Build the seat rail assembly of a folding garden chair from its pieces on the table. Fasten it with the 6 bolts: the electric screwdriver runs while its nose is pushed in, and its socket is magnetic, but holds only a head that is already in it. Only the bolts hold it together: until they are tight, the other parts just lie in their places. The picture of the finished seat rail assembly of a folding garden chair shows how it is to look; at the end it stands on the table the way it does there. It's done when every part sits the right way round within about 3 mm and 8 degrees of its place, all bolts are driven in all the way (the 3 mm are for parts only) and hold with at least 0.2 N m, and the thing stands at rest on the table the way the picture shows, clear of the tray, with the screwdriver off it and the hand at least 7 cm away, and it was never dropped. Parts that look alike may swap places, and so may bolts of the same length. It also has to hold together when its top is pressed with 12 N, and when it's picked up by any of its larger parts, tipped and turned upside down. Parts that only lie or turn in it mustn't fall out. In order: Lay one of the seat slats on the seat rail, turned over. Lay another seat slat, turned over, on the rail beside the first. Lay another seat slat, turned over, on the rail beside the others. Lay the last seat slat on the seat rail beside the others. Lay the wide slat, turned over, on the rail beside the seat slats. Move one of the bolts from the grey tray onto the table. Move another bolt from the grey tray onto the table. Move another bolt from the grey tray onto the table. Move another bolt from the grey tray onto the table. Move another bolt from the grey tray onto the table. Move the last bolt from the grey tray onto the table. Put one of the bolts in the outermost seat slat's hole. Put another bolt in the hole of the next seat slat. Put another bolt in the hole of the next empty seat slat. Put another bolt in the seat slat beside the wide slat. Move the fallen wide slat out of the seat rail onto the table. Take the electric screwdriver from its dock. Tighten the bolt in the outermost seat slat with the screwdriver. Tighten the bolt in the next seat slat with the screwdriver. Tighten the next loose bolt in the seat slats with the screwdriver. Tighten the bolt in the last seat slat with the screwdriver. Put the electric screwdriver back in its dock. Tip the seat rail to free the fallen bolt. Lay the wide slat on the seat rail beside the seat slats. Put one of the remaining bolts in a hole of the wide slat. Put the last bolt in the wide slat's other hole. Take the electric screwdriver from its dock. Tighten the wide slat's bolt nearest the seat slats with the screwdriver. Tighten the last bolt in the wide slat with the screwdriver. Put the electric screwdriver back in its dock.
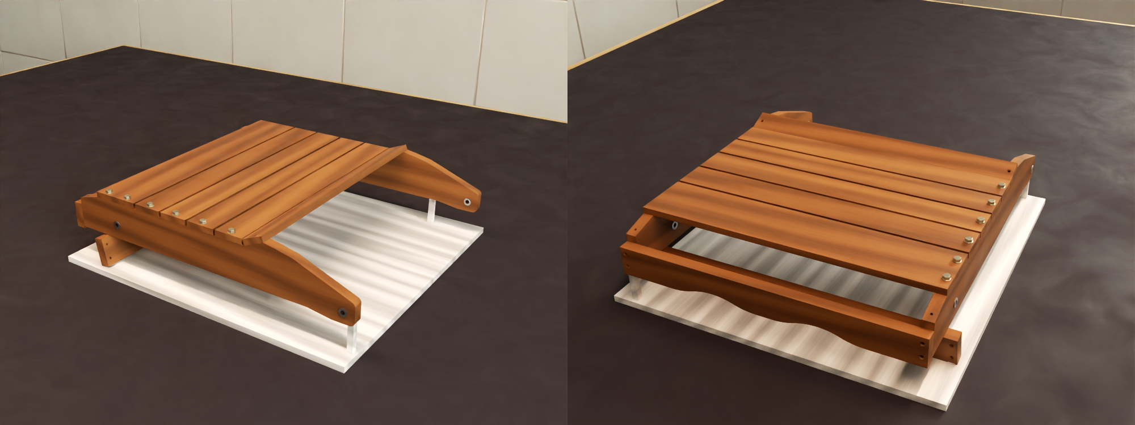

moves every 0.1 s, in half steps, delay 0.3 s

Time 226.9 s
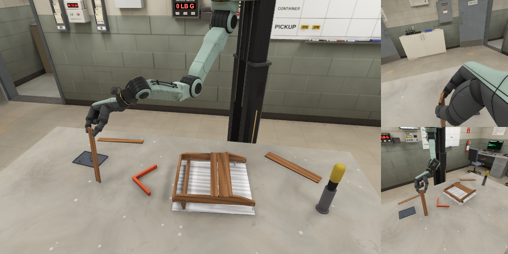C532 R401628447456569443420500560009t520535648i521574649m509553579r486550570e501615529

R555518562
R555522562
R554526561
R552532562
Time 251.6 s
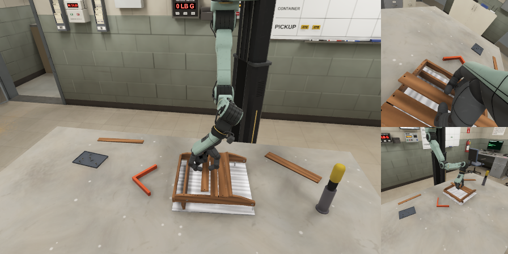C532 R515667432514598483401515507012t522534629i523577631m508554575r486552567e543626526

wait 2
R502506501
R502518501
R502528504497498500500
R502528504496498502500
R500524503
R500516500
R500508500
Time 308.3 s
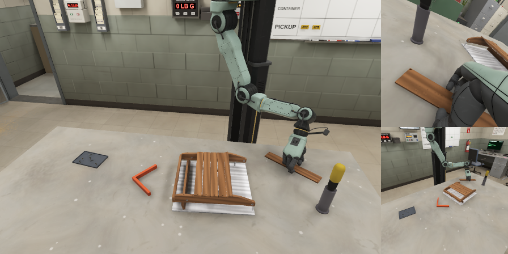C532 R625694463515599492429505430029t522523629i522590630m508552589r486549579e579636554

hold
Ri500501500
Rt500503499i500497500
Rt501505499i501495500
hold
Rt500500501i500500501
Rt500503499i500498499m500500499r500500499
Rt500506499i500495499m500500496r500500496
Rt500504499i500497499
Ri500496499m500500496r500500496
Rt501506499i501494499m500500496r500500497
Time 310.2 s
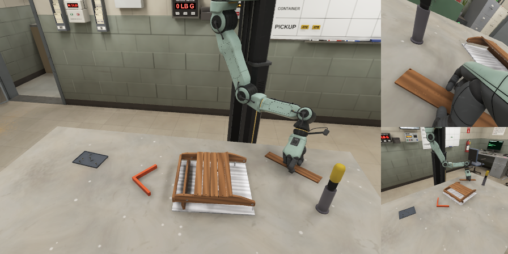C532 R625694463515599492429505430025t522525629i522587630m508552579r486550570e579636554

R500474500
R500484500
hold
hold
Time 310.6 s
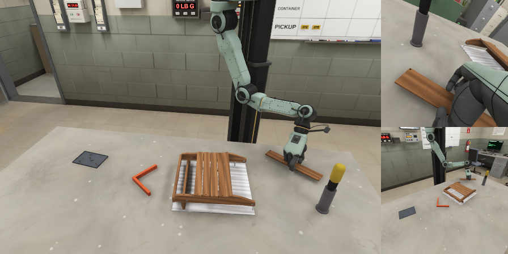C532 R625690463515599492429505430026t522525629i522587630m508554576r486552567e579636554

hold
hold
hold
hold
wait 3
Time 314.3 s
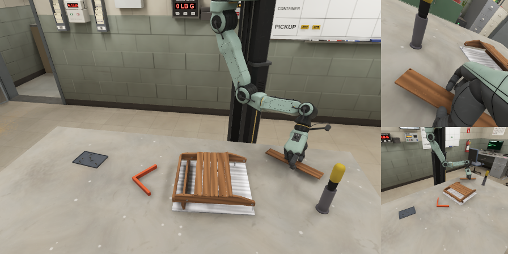C532 R625688463515599492429505430026t522525629i522587631m508554576r486552567e579636554

R436442503
R425436504500500500500
R419438505
R414448505500502500500
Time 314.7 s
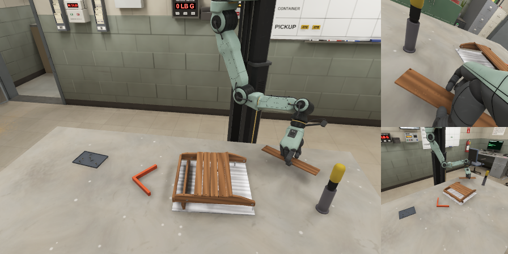C532 R620683463515599492429505430026t522525629i522587631m508554576r486552567e576638556

R409456504
R407464505500500500500
R403474507
R400484507499500502500
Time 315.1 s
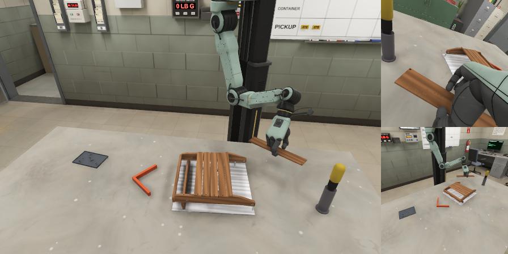C532 R600668465516598492429506430026t522526629i522587631m508554576r486552567e568641559

R400490507
R400496507500502500500
R398498506
R399500504497500500500
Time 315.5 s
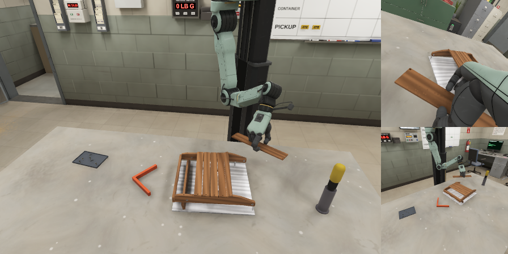C532 R578663466517598491429506430026t522526629i522587631m508554576r486552567e559644564

R399498504
R398498506
R398500506500502500500
R399502504
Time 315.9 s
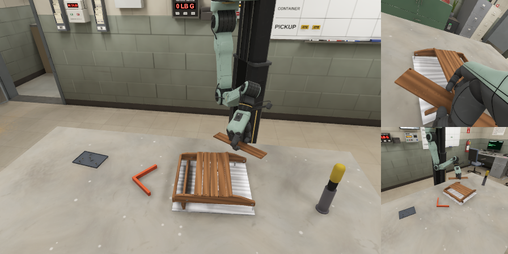C532 R558663467518598491429506430026t522526629i522587631m508554576r486552567e551646569

R399500504
R399500504497500500500
R401500505
R400500507
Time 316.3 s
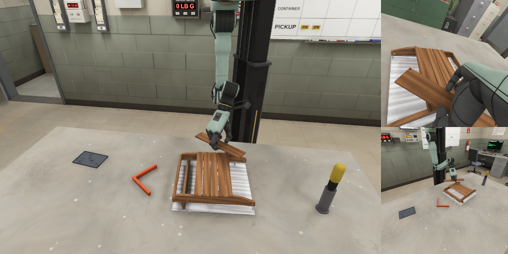C532 R533663468519598491429507430026t522526629i522587631m508554576r486552567e546647572

R398500506
R398500506
R397500507498502499500
R397502507
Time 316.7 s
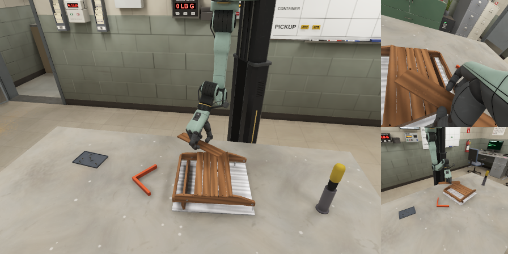C532 R510663469519598490429507430026t522526629i522587631m508554576r486552567e541647572

R397504507
R400508507
R401514505
R402522504499500502500
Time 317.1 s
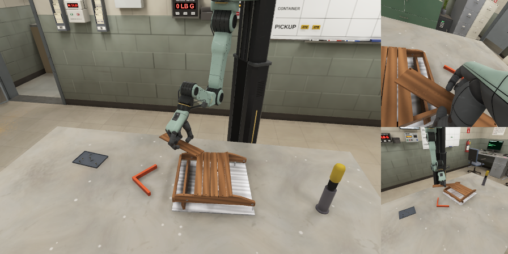C532 R487663471521597489429507430026t522526629i522587631m508554576r486552567e534645568

R401528505
R404534505497502500500
R409538504
R421540506
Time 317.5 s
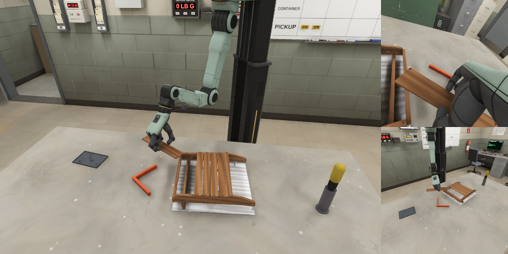C532 R465667472521597489429507429026t522526629i522587631m508554576r486552567e525643564

R433538503
R455530502
R473518502
R487508500
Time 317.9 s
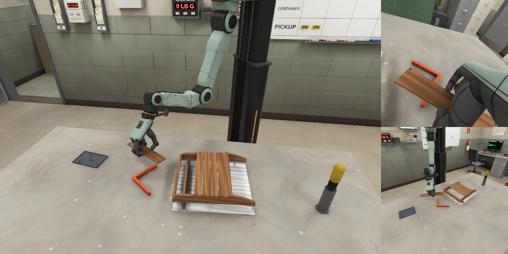C532 R446676473522597488429507430026t522526629i522587631m508554576r486552567e515639561

hold
hold
hold
hold
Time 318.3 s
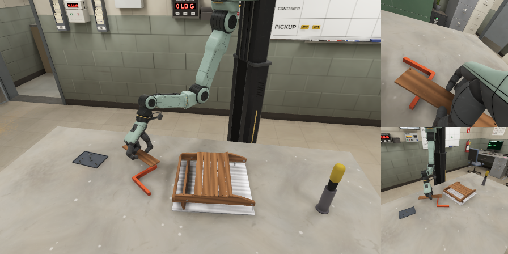C532 R440680473521597487429506430026t522526629i522587631m508554576r486552567e511638560

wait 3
R502506501
R502520501500502503500
R503534500
R501540498500502503500
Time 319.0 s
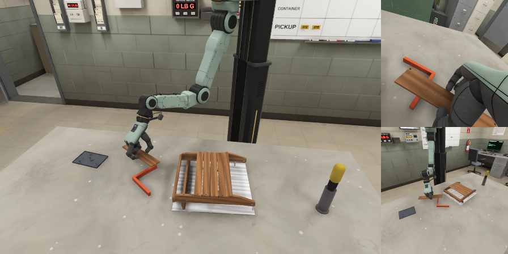C532 R440680473521597487429506430026t522526629i522587631m508554576r486552567e512638560

R500538500
R500530500500500503500
R502518501
R502508501
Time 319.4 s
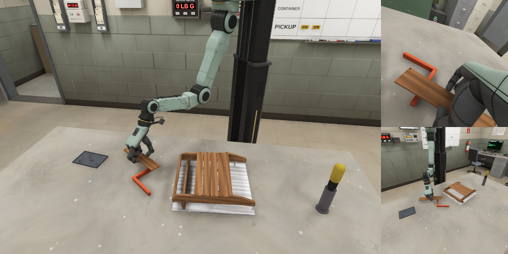C532 R441686473519597487428505431026t522526629i522587631m508554576r486552567e513639561

hold
hold
hold
Rt500507498i501493498
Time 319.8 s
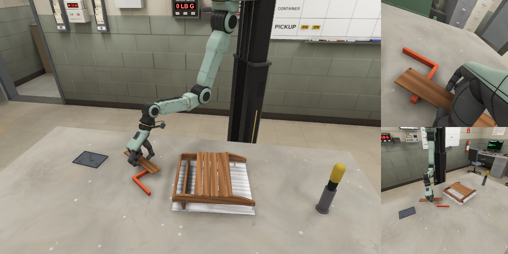C532 R441690473518598487428504431026t522526629i522587630m508554576r486552567e514639561

Rt500503499i500497499
Rt500499500i500501500
hold
Ri500501500
Rt500498500i500501500
Rt500497500i500502500
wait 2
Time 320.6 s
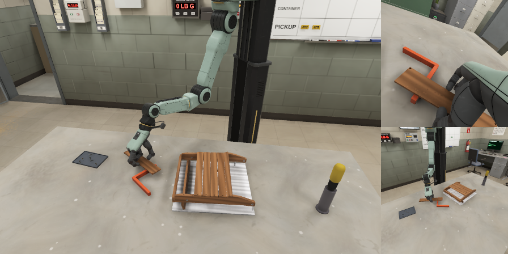C532 R441691473518598487428504431027t522525629i522588630m508554576r486552567e514639561

R500492500m500499504r500498504
R500480500m500500507r500499506
R500462500t500501500m500500507r500499506
R500446500m500500507r500499506
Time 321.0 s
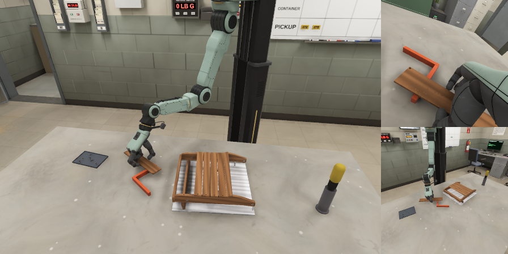C532 R441691473518598488428504431031t522522629i522590630m508554576r486552567e514639561

R500444500m500499506r500499505
R500450500m500499505r500498505
R500462500r500499503
R498476499
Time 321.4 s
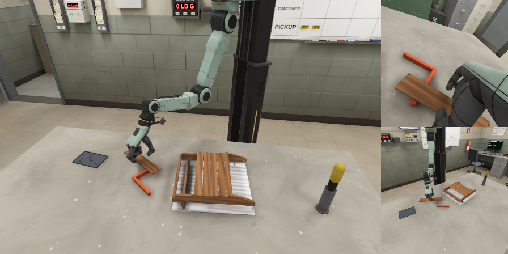C532 R441683473518598487428504431030t522523629i522590630m508553584r486550575e514639561

R498488499
hold
hold
hold
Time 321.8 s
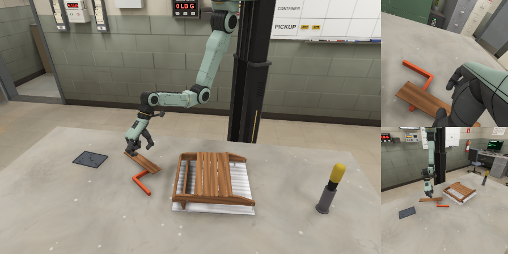C532 R441675473518598487428504431029t522523629i522590630m508552589r486548579e513638560

hold
Rt500499501i499501502
Rt500495509i498508511
Rt500483518i497521518
Rt499472517i498527515
Rt500473508i500519506
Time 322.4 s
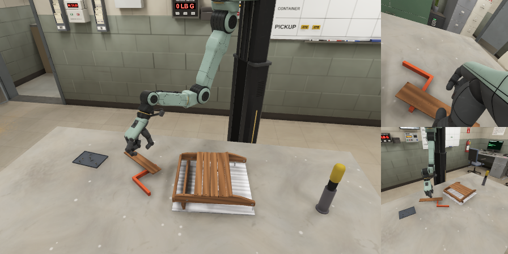C532 R441674473518598488428504431031t522522630i521591632m508552589r486548579e512638560

Rt498482501
Rt498492499i501505499
hold
hold
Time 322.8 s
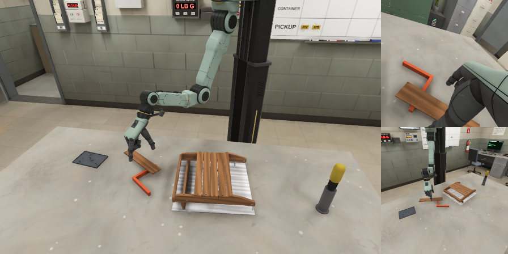C532 R441674473518598488428504431072t521495649i519620650m508552589r486549579e512638560

R502500497t500503501i500494502
R512500489503500502500t500506501i500490501
R524500473505500507500t500509501i500488501
R543500453508500512500t500510500i500490499
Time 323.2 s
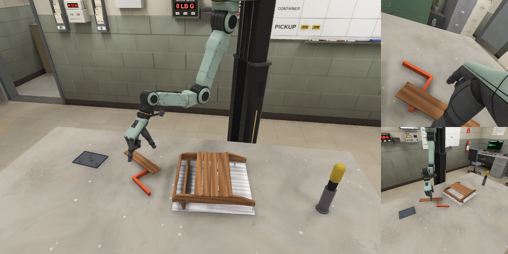C532 R441674473518598488428504431082t519487648i520625649m508552589r486549579e512638560

R555500441513500516500t500510500i500491500
R555500441513500516500t500510500i500491500
R547500451510500513500t500511500
R533500465507498508500t500511500i500495500
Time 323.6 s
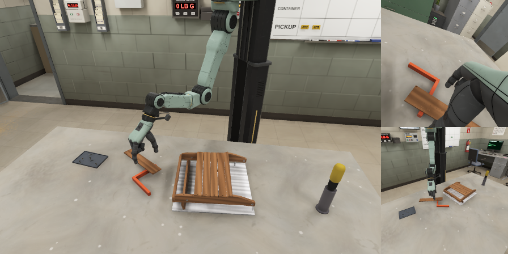C532 R447674466511599493428503431063t520499649i520609650m508552589r486549579e515638557

R519498479503498505500t499500500i500498500
Rt500508500i500488500m500500498r500500499
R504500498t501520498i502476497m500500496r500500496
Rt503534494i504466493
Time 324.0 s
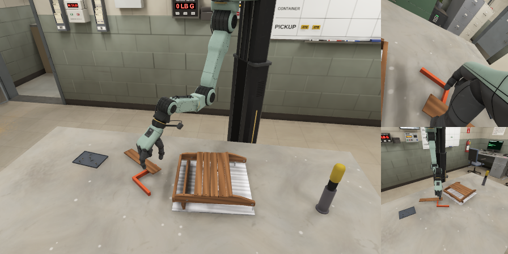C532 R456674456503600500428502431046t520512649i520601650m508552589r486549579e520636550

R500500500t500496500i499509500m500500502r500500502
Rt499483502i497522503m500500503
Ri497523503
Rm500501501
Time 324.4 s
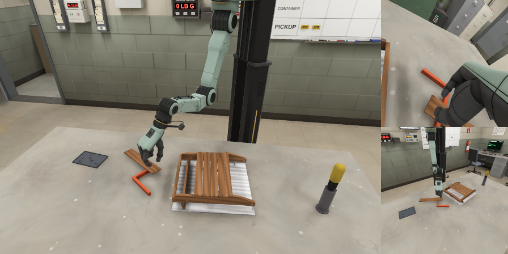C532 R457674456502600500428502431014t521531647i522576647m508552586r486549576e520636549

hold
hold
hold
hold
hold
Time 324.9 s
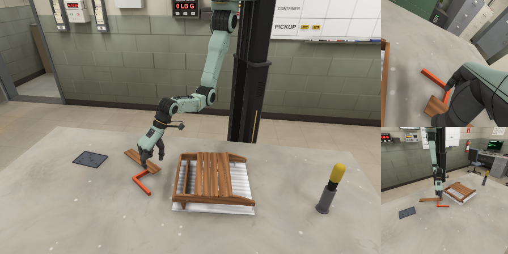C532 R456674456502600500428502431043t519514649i519598650m508553589r486549580e520636549

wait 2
R500508500
R502520501
R502530501
R502532501
R502530501
R502524501
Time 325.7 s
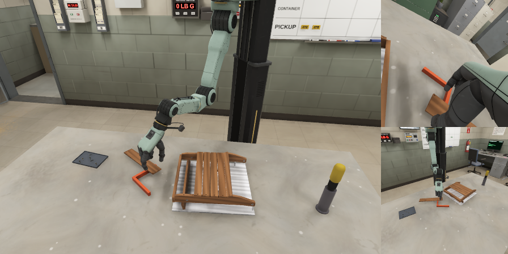C532 R457677456502600500428502431043t519514649i519598650m508553589r486549580e520637550

R502518501
R500514500
R500510500
hold
